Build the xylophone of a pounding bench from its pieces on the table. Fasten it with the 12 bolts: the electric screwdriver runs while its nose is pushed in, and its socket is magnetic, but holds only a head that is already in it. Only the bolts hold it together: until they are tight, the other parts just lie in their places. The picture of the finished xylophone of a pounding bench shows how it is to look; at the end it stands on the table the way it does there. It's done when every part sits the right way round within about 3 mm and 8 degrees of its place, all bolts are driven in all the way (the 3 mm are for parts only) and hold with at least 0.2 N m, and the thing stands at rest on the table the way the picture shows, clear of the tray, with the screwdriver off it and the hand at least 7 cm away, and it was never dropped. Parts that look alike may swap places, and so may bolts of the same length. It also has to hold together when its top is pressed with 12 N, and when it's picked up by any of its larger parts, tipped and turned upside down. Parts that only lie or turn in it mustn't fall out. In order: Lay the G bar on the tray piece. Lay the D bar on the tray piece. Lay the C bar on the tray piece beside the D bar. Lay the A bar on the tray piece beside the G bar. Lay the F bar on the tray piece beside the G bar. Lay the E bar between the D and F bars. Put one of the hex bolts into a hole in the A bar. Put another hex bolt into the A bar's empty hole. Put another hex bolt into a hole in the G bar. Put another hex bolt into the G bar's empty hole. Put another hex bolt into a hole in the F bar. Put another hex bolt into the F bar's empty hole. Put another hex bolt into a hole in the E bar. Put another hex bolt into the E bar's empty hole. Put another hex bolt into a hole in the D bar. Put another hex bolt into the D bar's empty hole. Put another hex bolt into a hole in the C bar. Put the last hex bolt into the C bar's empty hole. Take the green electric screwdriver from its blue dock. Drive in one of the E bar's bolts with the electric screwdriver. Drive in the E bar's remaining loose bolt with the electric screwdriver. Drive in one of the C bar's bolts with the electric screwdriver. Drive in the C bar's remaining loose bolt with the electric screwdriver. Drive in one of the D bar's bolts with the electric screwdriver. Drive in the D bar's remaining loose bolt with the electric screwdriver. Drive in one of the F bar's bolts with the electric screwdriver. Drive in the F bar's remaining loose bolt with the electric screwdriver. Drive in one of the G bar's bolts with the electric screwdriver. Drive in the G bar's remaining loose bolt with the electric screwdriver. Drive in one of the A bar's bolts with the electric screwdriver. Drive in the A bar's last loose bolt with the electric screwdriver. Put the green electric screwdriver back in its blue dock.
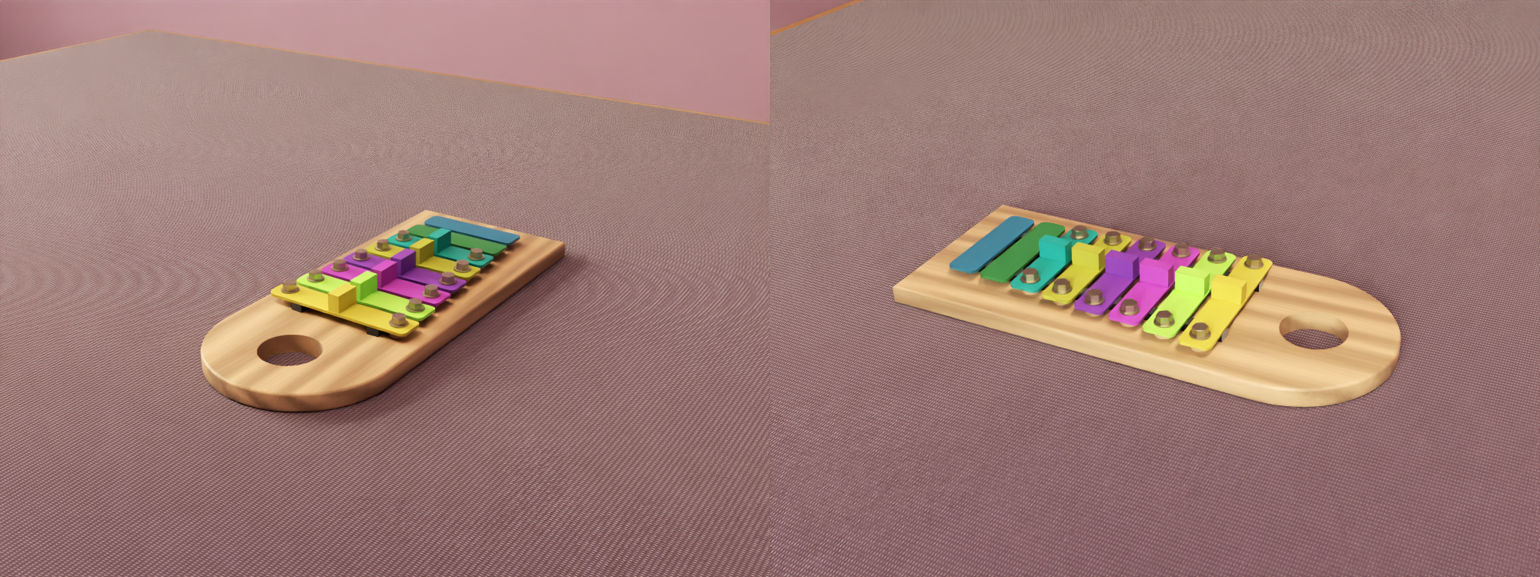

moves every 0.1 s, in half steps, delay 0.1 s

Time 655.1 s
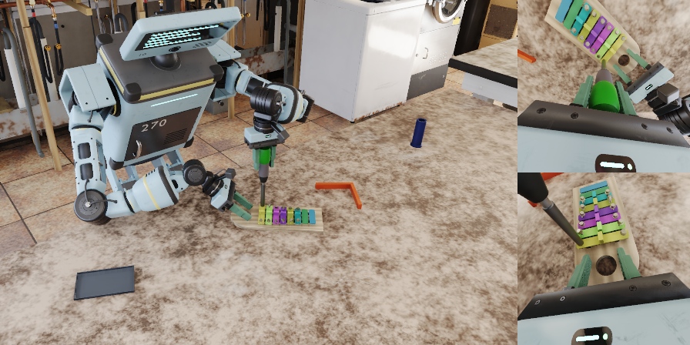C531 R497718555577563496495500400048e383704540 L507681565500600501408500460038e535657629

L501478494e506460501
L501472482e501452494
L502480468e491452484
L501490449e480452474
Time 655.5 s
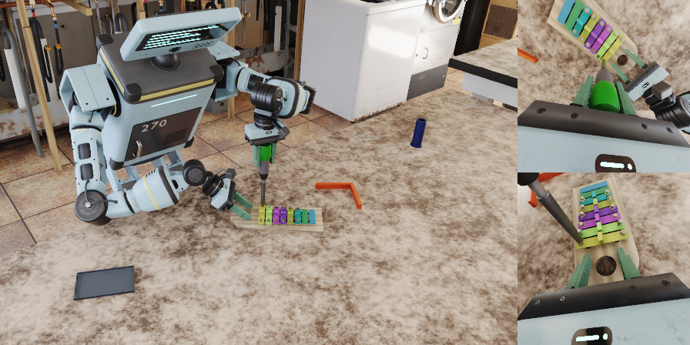C531 R497718555577563496495500400047e383705539 L507678563500600501408500460038e535648628

L501496437e471448467
L499500433e464454461
Re500498502 L501496437
L499500447
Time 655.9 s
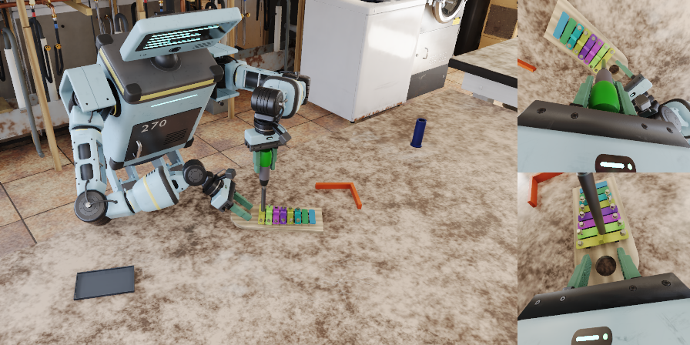C531 R498718555577563496495500400047e383705539 L507677550500600501408500460038e528639620

L498500463
L499502484
hold
hold
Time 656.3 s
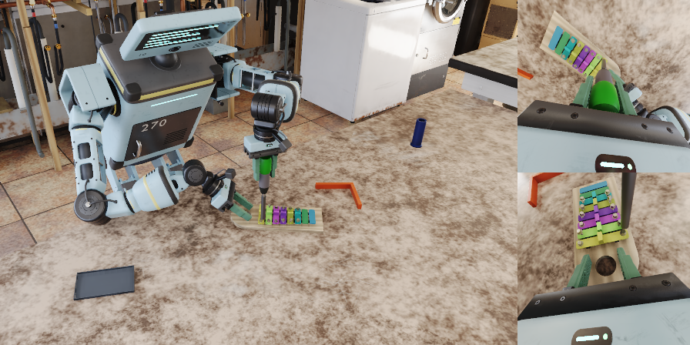C531 R497718555577563496495500400047e383704540 L507677543500600501408501460038e524638616

hold
hold
hold
hold
